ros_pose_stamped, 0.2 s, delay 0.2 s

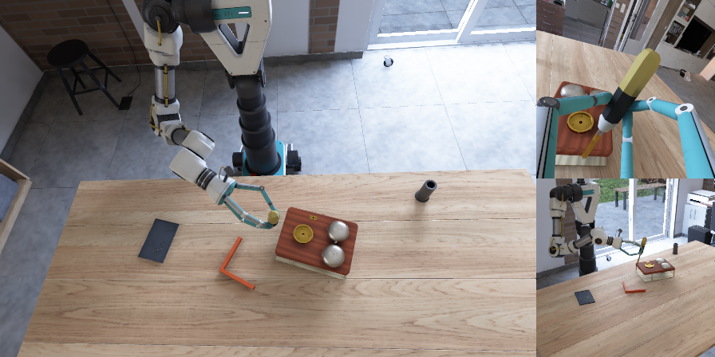R 586 96 992, 50 81 -29, 83 -55 -10, 17, tips 0 -27 199, 4 7 195, -6 7 196. Base. Camera 908 167 1808, -49 -9 -86, -2 100 -9
pose: {position: {x: 0.5864, y: 0.0964, z: 0.9923}, orientation: {x: -0.723, y: -0.353, z: -0.502, w: 0.317}}
gripper: {position: 0.0171}
thumb: {thumb_x: 0.0000, thumb_y: -0.0273, thumb_z: 0.1986}
index: {index_x: 0.0043, index_y: 0.0072, index_z: 0.1953}
middle: {middle_x: -0.0062, middle_y: 0.0069, middle_z: 0.1959}
base: {forward: 0.0000, left: 0.0000, turn_left: 0.000}

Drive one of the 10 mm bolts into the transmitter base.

pose: {position: {x: 0.5774, y: 0.1877, z: 0.9858}, orientation: {x: -0.640, y: -0.372, z: -0.585, w: 0.332}}
gripper: {position: 0.0196}
thumb: {thumb_x: 0.0000, thumb_y: 0.0128, thumb_z: 0.1828}
index: {index_x: -0.0022, index_y: -0.0178, index_z: 0.1875}
middle: {middle_x: 0.0008, middle_y: -0.0169, middle_z: 0.1888}
